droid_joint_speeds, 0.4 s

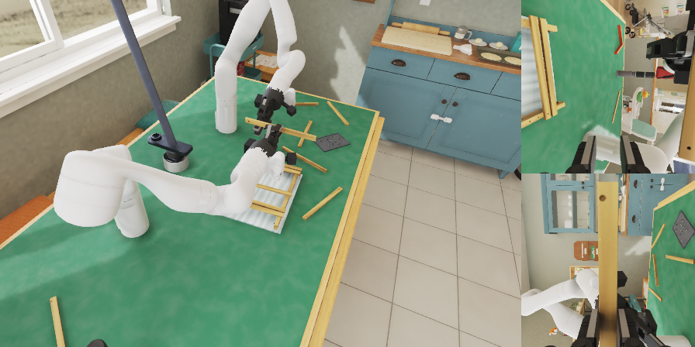R joints -43 57 -63 119 -68 45 58, 432 -42 330, 0 100 -1, 2 -1 -100, 15. L joints -29 26 -37 134 -76 53 59, 338 47 267, 0 -91 -41, 2 -41 91, 22. Camera 678 -801 889, -26 69 -67, 91 40 5

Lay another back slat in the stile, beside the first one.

[0.08, 0.02, -0.04, 0.01, -0.10, -0.09, 0.08, 0.87, -0.39, 0.50, -0.02, 0.00, 0.04, 0.61, 0.50, 0.68]
